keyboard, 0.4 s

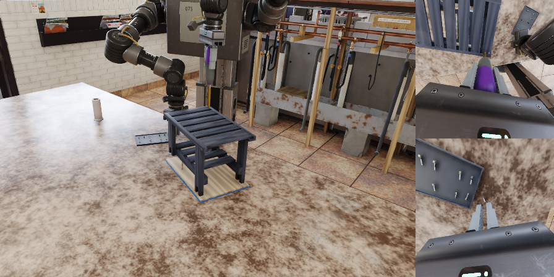R -121 592 1252, -1 100 0, 62 0 79, 10. L 15 256 1125, -3 100 -2, -42 0 91, 32. Base. Camera 624, 1 44 90, 100 -3 0

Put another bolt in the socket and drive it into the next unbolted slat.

R> a3 f13 w3 q2 L> f6 x32
